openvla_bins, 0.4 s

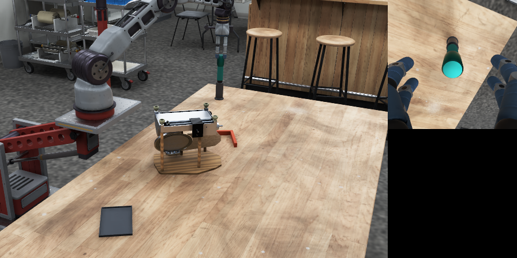R 137 -384 2332, -2 92 40, 7 -40 91, 113, tips 18 -65 147, 18 65 147, -18 65 147, -18 -65 147. Base. Camera 825, 2 -92 -40

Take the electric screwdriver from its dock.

127 168 146 128 128 128 180 128 134 128 128 118 128 128 117 128 128 138 128 128 128 128
